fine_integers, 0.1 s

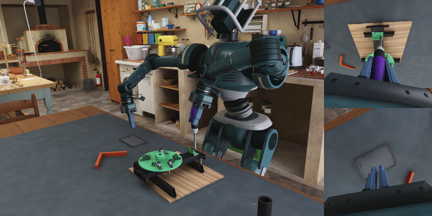R 350 -401 90, -1 21 -98, 22 95 21, 7. L 329 41 213, 34 -12 -93, 35 94 0, 29. Base. Camera 1094 800 584, -60 -75 -28, -77 63 -5
35004,-40133,8966,-3394,-30729,-3297,714,32906,4145,21342,4957,27358,-876,2899,0,0,0

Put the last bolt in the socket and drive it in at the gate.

34815,-43485,6593,-830,-31290,-1166,857,32894,4142,21415,4965,27359,-871,0,1,25,0
